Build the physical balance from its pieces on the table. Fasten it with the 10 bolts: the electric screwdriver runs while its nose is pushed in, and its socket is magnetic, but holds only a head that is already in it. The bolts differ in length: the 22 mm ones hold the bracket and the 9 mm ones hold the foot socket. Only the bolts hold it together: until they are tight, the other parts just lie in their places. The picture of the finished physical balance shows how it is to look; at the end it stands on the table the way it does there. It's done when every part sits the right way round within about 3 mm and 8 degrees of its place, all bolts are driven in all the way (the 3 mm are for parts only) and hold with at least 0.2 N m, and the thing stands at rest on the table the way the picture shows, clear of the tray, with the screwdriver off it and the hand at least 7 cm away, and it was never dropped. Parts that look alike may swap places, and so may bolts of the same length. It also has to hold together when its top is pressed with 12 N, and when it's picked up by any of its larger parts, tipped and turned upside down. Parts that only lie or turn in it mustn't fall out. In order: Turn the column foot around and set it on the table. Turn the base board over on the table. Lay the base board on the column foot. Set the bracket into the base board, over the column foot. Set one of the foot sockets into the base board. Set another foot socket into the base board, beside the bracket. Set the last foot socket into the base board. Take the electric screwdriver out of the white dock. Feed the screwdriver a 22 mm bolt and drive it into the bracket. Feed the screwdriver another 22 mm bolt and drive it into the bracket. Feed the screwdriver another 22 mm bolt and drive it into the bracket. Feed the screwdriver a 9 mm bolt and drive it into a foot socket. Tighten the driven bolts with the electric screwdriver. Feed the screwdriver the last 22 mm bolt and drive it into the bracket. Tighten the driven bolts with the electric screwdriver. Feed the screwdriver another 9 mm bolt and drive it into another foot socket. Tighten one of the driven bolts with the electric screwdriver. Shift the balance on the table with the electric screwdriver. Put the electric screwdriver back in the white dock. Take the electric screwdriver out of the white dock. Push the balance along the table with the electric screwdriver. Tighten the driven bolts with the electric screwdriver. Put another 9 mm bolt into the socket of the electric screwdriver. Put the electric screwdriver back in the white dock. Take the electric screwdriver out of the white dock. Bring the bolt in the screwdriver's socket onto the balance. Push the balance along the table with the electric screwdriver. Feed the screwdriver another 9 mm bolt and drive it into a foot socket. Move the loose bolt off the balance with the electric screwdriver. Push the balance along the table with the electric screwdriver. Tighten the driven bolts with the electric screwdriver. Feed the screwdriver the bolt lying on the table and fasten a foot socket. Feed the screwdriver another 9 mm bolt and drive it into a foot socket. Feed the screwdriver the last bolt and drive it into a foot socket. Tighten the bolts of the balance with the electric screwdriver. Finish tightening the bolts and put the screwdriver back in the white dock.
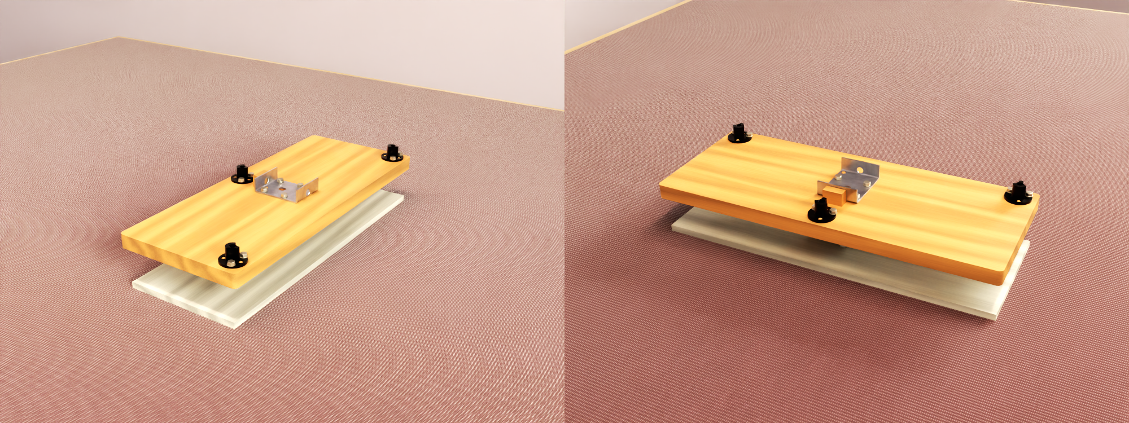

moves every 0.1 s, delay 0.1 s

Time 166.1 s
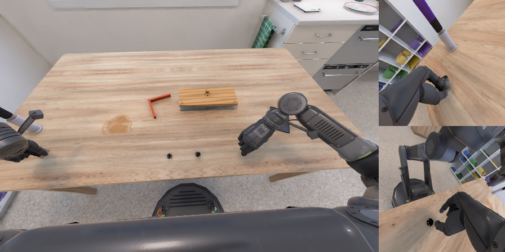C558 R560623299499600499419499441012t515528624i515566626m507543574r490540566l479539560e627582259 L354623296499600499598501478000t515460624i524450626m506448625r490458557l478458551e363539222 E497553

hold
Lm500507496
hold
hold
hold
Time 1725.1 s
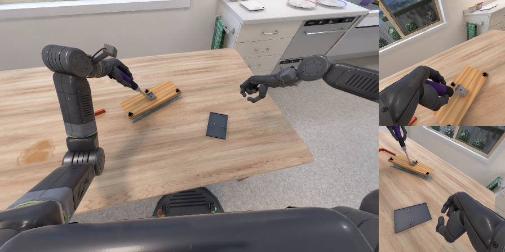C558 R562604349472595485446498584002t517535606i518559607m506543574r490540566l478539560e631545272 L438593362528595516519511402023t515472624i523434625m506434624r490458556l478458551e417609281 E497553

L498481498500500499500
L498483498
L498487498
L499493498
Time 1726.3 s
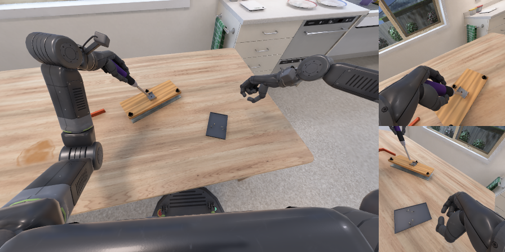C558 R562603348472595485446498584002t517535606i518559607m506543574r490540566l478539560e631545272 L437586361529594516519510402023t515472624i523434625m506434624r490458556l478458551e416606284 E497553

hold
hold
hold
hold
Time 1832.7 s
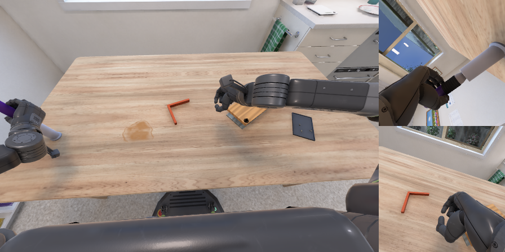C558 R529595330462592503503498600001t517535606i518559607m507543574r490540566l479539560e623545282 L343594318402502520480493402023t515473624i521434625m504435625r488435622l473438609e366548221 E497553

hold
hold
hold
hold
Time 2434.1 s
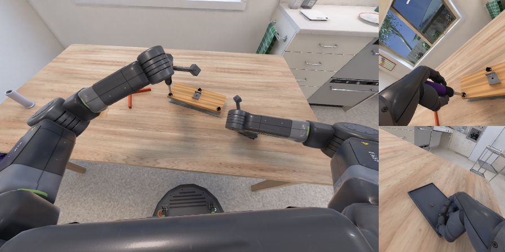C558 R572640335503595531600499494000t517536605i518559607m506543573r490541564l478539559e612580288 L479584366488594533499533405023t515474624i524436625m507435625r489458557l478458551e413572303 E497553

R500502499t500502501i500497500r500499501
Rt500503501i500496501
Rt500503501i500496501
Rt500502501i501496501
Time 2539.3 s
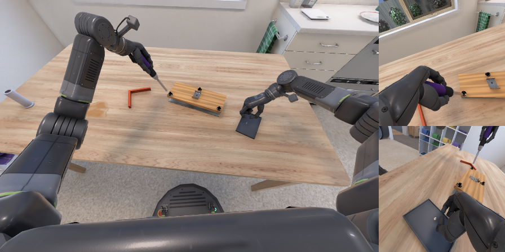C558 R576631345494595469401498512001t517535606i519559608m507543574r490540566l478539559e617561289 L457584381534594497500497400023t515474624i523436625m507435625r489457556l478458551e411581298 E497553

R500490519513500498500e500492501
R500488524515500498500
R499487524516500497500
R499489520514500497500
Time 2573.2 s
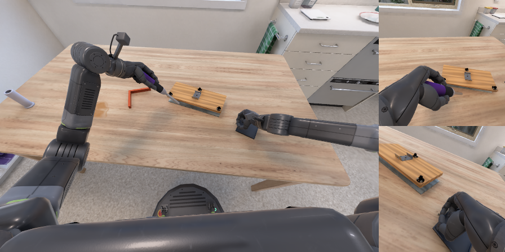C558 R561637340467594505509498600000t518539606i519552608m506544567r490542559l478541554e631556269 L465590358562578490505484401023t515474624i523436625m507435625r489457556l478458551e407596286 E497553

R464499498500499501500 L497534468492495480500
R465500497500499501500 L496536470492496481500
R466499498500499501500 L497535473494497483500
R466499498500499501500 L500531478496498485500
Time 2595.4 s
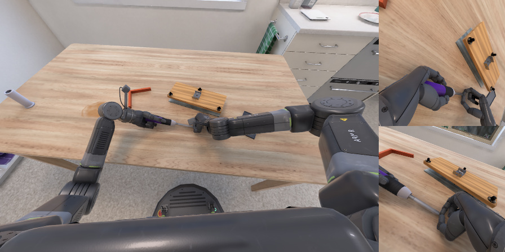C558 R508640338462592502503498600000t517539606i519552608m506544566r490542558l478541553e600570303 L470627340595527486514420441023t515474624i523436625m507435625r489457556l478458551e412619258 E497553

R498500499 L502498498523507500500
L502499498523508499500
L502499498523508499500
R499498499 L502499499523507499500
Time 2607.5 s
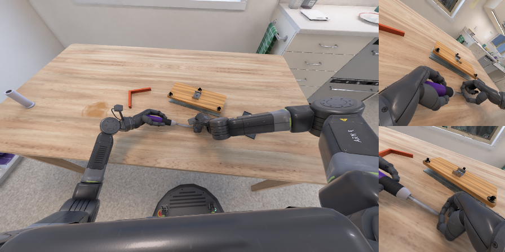C558 R508640338462592503504499600000t518539606i519552608m507544566r490542558l478541553e600570303 L470627340593534487493481402023t515474624i523436625m506435625r489457556l478458551e414623246 E497553

R499499499
hold
L501499499497499501500
L501499499493498501500
L501499499487496501500
L501500499482494501500
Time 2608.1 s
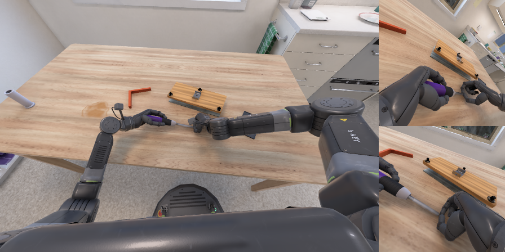C558 R508640338462592503504499600000t518539606i519552608m507544566r490542558l478541553e600570303 L470627340593533486496472404023t515474624i523436625m506435625r489457556l478458551e413623247 E497553

L501500499479493501500
L501500499477493501500
R498499499 L501499499477493502500
L501499500477493502500
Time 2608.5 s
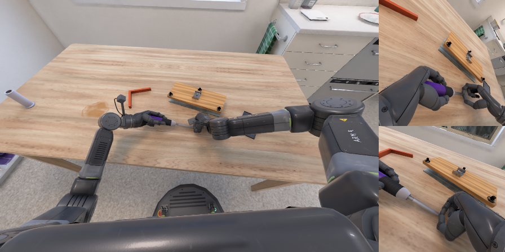C558 R508640338462592503504499600000t518539606i519552608m507544566r490542558l478541553e600570303 L470627340594530486504447415023t515474624i523436625m506435625r489457556l478458551e411622249 E497553

L501500500477493501500e502497515
L501500499477493501500
R498498498 L501500499477493501500
L501499499477493501500
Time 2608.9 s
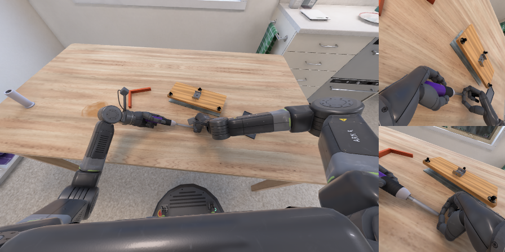C558 R508640338462592503504499600000t517539606i519552608m507544566r490542558l478541553e599570303 L470627340595527486513424436023t514474624i523436625m506435625r489457556l478458551e411620255 E497553

L501500499479493501500m500510496
L502499499481494501500
hold
L502499499502501501500
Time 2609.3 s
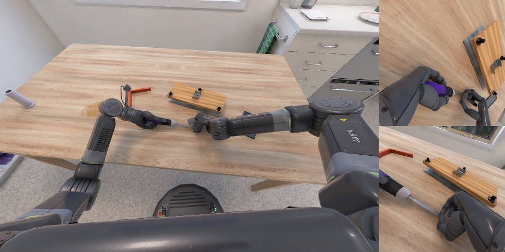C558 R508640338462592503504499600000t517539606i519552608m507544566r490542558l478541553e599570303 L470628340596525487518410461022t514474624i523436625m506435625r489457556l478458551e412618261 E497553

R498497498 L502498499513504500500
L501498499520506500500t502475492
L501498499523507500500
L502498499523507500500
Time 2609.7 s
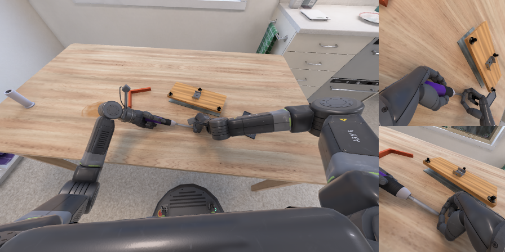C558 R508640338462592503504499600000t517539606i519552608m507544566r490542558l478541553e599570303 L470627340595527486515418444022t514474624i523436625m506435625r489457556l478458551e411618259 E497553

L502498499523507499500
R499499499 L502499499523507499500
L502499498523507499500
R499500499 L502498498523507500500
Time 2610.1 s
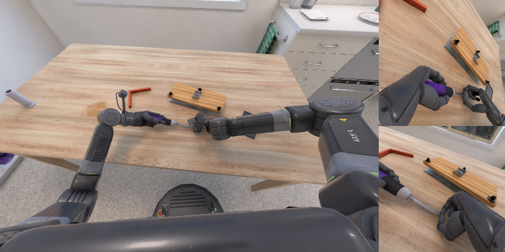C558 R508640338462592503504499600000t517539606i519552608m507544566r490542558l478541553e600570303 L470627340594530486506443418022t515474624i523436625m506435625r489457556l478458551e411621251 E497553

L502498498523507500500
R498499500 L502498499523507500500
L502499499521506499500
L502499499517505500500t502475492
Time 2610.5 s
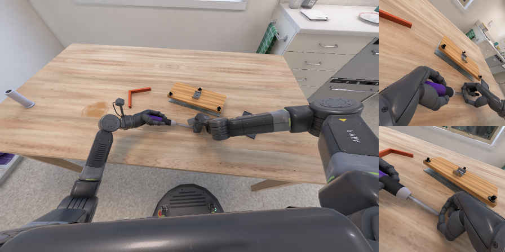C558 R508640338462592503504499600000t517539606i519552608m507544566r490542558l478541553e599571303 L470627340593534486498467406022t515474624i523436625m506436625r489457556l478458551e412622248 E497553

L502499498511504500500
L502499499506502500500m500509497
hold
hold
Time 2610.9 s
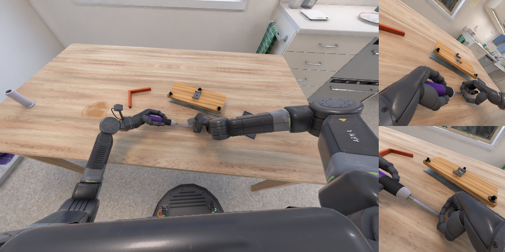C558 R508640338462592503504499600000t517539606i519552608m507544566r490542558l478541553e599571303 L470627340593535487494480402023t515474624i523436625m507435625r489457556l478458551e413623246 E497553

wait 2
R499499499t501503498i500498499
R500498499m500500501r500500501l501500501
R502498499t501502499m500500502
R505498499r500500502l500500502
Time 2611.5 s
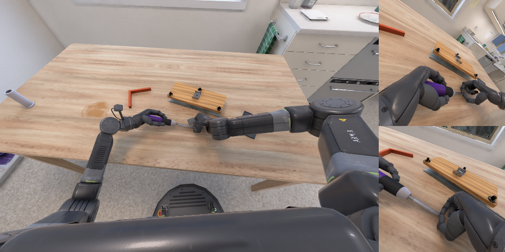C558 R508640338462592503504499600000t517539606i519552608m507544566r490542559l478541553e600571303 L470627340593534487494480402023t515474624i523436625m507435625r489457556l478458551e413623246 E497553

R508498499m500499502
R510499499m500499502r500499502l500499502e506495497
R509499499i500499499
R507499499m500500502
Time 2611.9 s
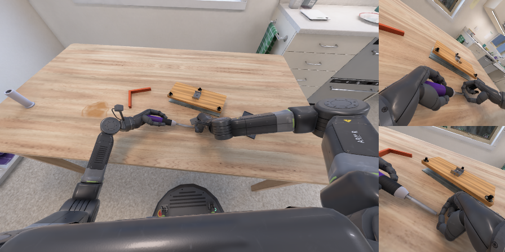C558 R511640338462592503503499600000t518539606i519552608m507543569r490541561l478540556e602569301 L470627340593534487494480402023t515474624i523436625m507435625r489457556l478458551e414623246 E497553

Rt500501499r500500501
hold
Rl501500501
hold
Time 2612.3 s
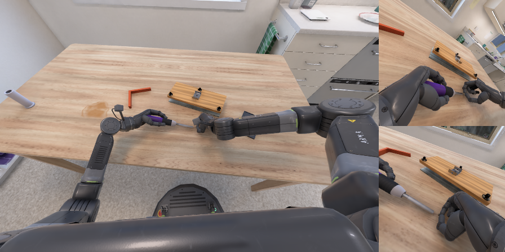C558 R512640338462592503503499600000t518539606i519552608m507543570r490541562l478539556e603569301 L470627340593534487494480402023t515474624i523436625m507435625r489457556l478458551e414623246 E497553

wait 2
Lt503475492
hold
Lm499510496
hold
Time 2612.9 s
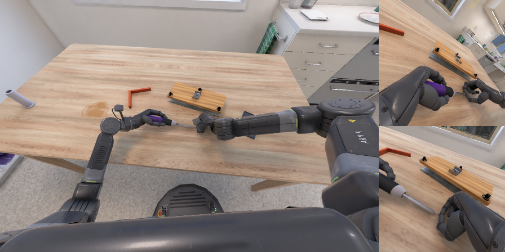C558 R512640338462592503503499600000t518539606i519552608m507543570r490541563l479539557e603569301 L470627340593534487494480402023t515474624i523436625m507435625r489457556l478458551e414623246 E497553

hold
hold
Rr500500501
Rm499500501
hold
hold
hold
hold
Li498513495
hold
hold
Lt502475492
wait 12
Lt501475492
hold
hold
hold
hold
hold
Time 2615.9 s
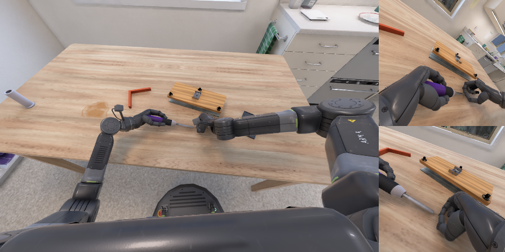C558 R512640338462592503503499600000t518539606i519552608m506543571r490541563l479539557e603569301 L470627340593534487494480402022t515474624i523436625m506436625r489457556l478458551e414623246 E497553

L500497499
L499495499
L499492499
L498488499
L494487500
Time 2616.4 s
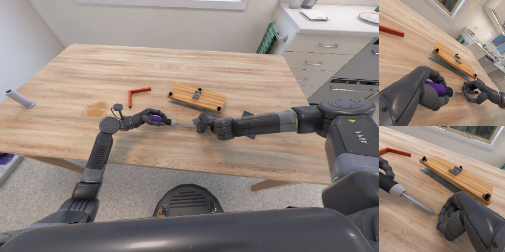C558 R512640338462592503503499600000t518539606i519552608m506543571r490541563l479539557e603569301 L470626340593535487494480402022t514474624i523437625m506436625r489457556l478458551e413623246 E497553

L487489500
L481492500
L476494499
L475494500
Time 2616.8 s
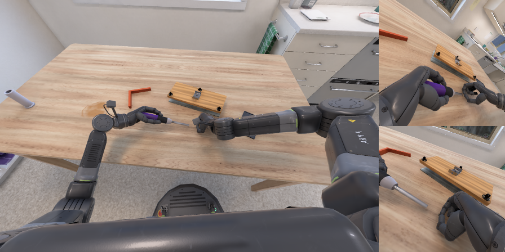C558 R512640338462592503503499600000t518539606i519552608m506543571r490541563l479539557e603569301 L464622340593535487494480402022t514474624i523437625m506436625r489457556l478458551e410622247 E497553

L479496499
L486497499t503475492
L494498498
hold
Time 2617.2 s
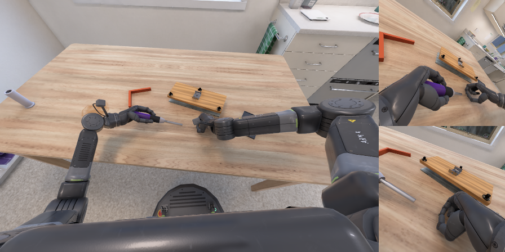C558 R512640338462592503503499600000t518539606i519552608m506543571r490541563l479539557e603569301 L457621340593535487494480402022t514474624i523437625m506436625r489457556l478458551e406620246 E497553

hold
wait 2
R500500499t500505498i501495498
R501500499t501511494i502490494m500501499r500500498l500500499
R501500499t501507497i501494497m500500499r500500499
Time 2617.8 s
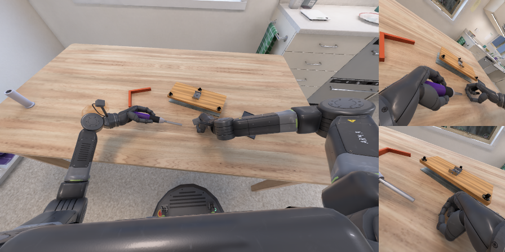C558 R512640338462592503503499600000t518539606i519551608m506543571r490541563l479539557e603569301 L457621340593535487494480402022t514474624i523437625m506436625r489457556l478458551e406620246 E497553

Rt500500499i500500499m500499500r500500501l500500501
Rt500499500i500501500m500500501r500500501l500500501
Rt500498500i500502500m500500501
Rt500497500i499503500
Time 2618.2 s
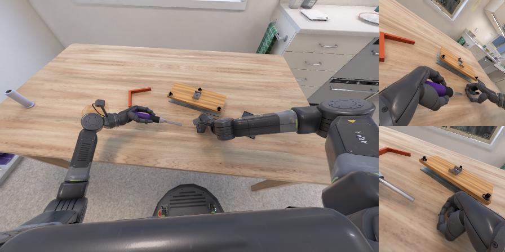C558 R512641338462592503503499600000t517538606i519552608m506543571r490541563l479539557e603569301 L457621340593535487494480402022t514474624i523437625m506436625r489457556l478458551e406620246 E497553

Rt500495500i499507500m500500501r500500501l500500501
Rt500497500m500500502r500500502
Rt500499500m500500502l500500501
Rm500500502l500500501
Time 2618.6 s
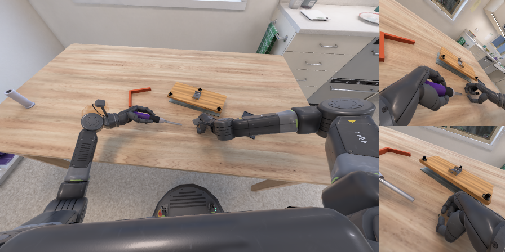C558 R512641338462592503503499600001t517535606i518559608m506543573r490541565l478539559e603569301 L457621340593535487494480402022t514474624i523437625m506436625r489457556l478458551e406620246 E497553

hold
R500498500r500499501
R500496499
R500493499
R500490499 Li498512496
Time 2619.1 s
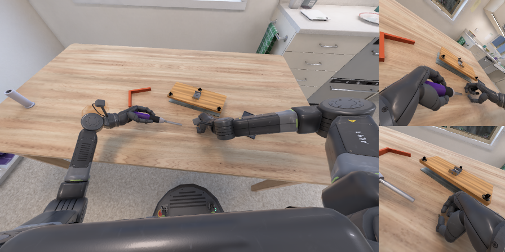C558 R512640338462592503503499600002t517535606i518559608m506543574r490540566l478539559e603569301 L457621340593535487494480402022t514474624i523437625m506436625r489457556l478458551e406620246 E497553

R501488499
R501488499
R501491499
hold
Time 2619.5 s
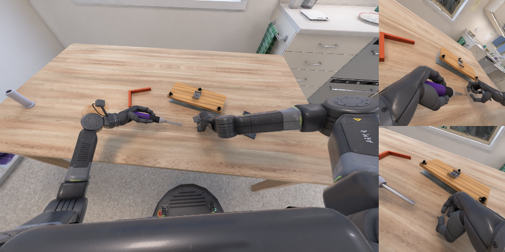C558 R513636338462592503503498600001t517535606i518559608m506543574r490540566l478539559e604567301 L457621340593535487494480402023t514474624i522436625m506436625r489457556l478458551e406620246 E497553

hold
R501498499
hold
hold
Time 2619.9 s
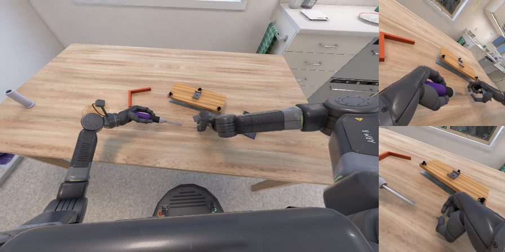C558 R513635338462592503503499600001t517535606i518559608m506543574r490540566l478539559e604566301 L457621340593535487494480402023t514474624i522436625m506436625r489457556l478458551e406620246 E497553

R500499499
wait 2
R500498499500500499500
R501495499500500498500
R501493499500500497500
R502493499500500496500
R501493499500500496500
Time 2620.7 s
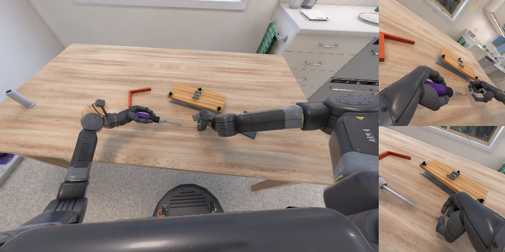C558 R513634338464593503503499600001t517535606i518559608m506543574r490540566l478539559e604565301 L457621340593535487494480402023t514474624i522436625m506436625r489457556l478458551e406620246 E497553

R501493499500500497500e496491505
R501494499500500498500
hold
hold
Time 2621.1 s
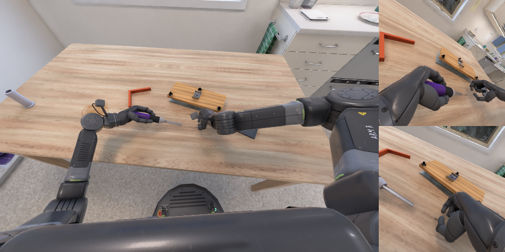C558 R513632338468595502503499600001t517535606i518559608m506543574r490540566l478539559e603562303 L457621340593535487494480402023t514474624i522436625m506436625r489457556l478458551e406620246 E497553

hold
hold
hold
R500499499
hold
Li499512496
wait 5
R500501499500499500500
R499504499500497500500
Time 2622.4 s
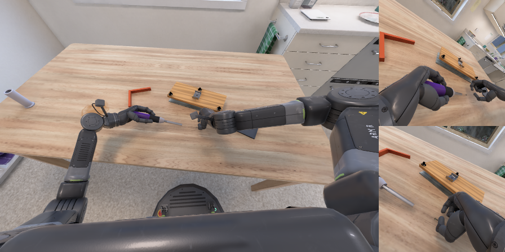C558 R513631338468595502503499600001t517535606i518559608m506543574r490540566l478539559e603562303 L457621340593535487494480402022t514474624i523436625m506436625r489457556l478458551e406620246 E497553

R498509499500495500500
R498512499500494500500
R498514499500494500500
R499514498501495500500
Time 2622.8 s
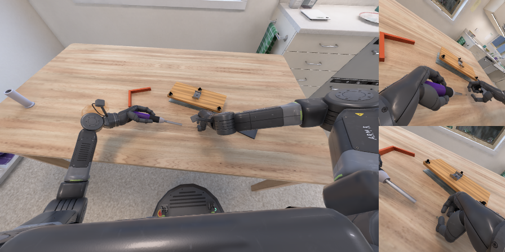C558 R513636338469595500496499600001t517535606i518559608m506543574r490540566l478539559e603563303 L457621340593535487494480402022t514474624i523436625m506436625r489457556l478458551e406620246 E497553

R499511498
R500506498
hold
R500500499
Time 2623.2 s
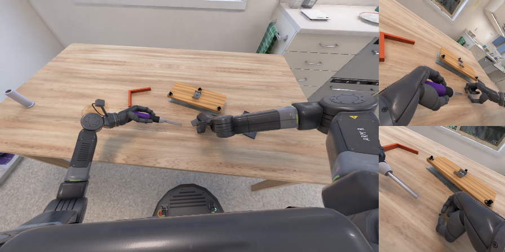C558 R512640337469595499493498600001t517535606i518559608m506543574r490540566l478539559e602566302 L457621340593535487494480402022t514474624i523436625m506436625r489457556l478458551e406620246 E497553

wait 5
R500500499
hold
R500501500
R501501500
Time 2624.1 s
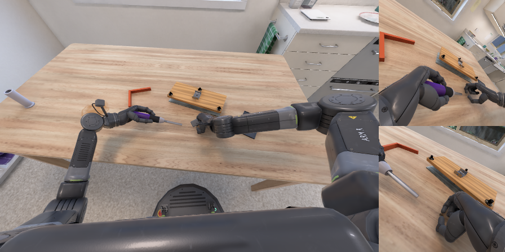C558 R512640337469595500493498600001t517535606i518559608m506543574r490540566l478539559e602567302 L457621340593535487494480402022t514474624i523436625m506436625r489457556l478458551e406620246 E497553

R501501500 Lm500510495
hold
R500501500t500500501
R500499499
hold
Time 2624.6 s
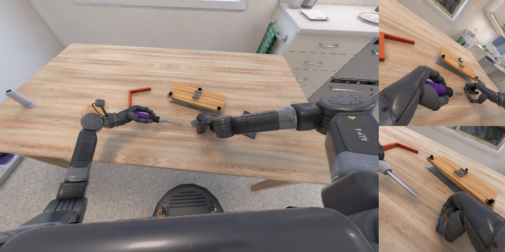C558 R512641338469595500493498600001t518535606i518559608m506543574r490540566l478539559e602567302 L457621340593535487494480402022t514474624i523436625m506435625r489457556l478458551e406620246 E497553

hold
Lm500510496
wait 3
R500501499t500499501
R501502499t500501501i500497500
Rt500504500i501495500
Ri501495500
